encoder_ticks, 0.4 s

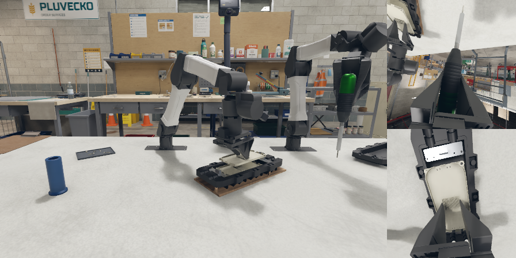R joints 38 32 75 72 84 91, 347 5 74, -6 9 -99, 80 60 0, 35. L joints -12 -9 95 54 48 -38, 405 275 255, 61 -56 -56, 68 73 1, 35. Camera 1019 -143 312, -97 -3 -22, -3 100 0
2482,2415,2903,2872,3002,3084,35,1917,1941,3130,2659,2595,1611,35

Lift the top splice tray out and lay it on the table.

2551,2330,3005,2893,3004,3060,33,1917,1941,3130,2659,2595,1611,25
